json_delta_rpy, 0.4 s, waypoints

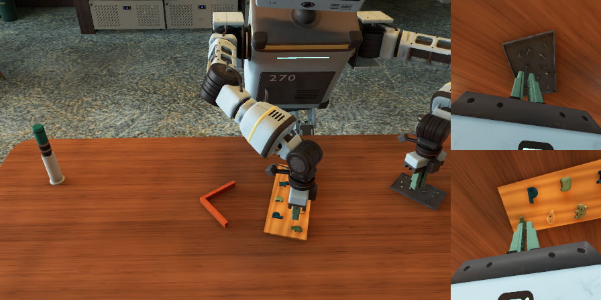R 612 -66 61, 0 0 -100, -97 26 0, 6. L 477 344 38, 8 3 -100, -34 94 0, 10. Base. Camera 1353 -278 893, -78 1 -63, 2 100 0

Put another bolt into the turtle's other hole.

{"right": {"position": {"x": 7.5, "y": 4.9, "z": -9.8}, "grip": 0.00}, "left": {"position": {"x": -0.1, "y": -0.2, "z": -11.4}, "rotation": {"roll": 0.0, "pitch": 0.0, "yaw": -1.2}, "grip": 0.14}}
